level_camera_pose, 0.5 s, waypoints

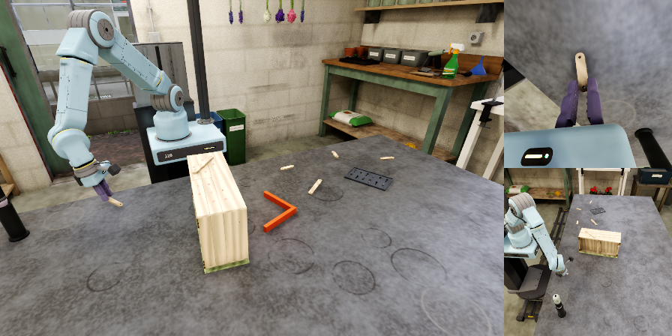R -466 466 690, 25 97 -1, 0 0 -100, 14. Base. Camera 521, -1 48 88, 100 2 0
R383617423525597499500500400014 B500500500

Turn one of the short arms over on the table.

R387614422477597500500500400012
